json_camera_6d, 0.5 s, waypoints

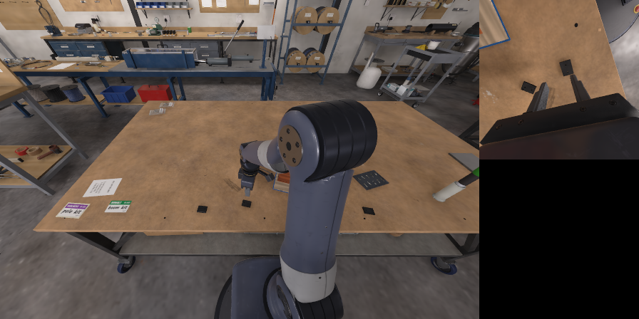R 42 130 710, 1 70 71, -26 69 -67, 45. Base. Head 0 45. Camera 698, 0 -70 -71
{"arm": {"position": [0.042, 0.130, 0.710], "rotation": [0.967, 0.177, -0.184, -0.255, 0.693, -0.675], "gripper": 0.045}, "base": [0.000, 0.000, 0.000], "head": [-0.001, 0.792]}

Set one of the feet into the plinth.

{"arm": {"position": [0.032, 0.178, 0.731], "rotation": [0.967, 0.182, -0.179, -0.255, 0.691, -0.676], "gripper": 0.045}, "base": [0.000, 0.000, 0.000], "head": [0.000, 0.792]}
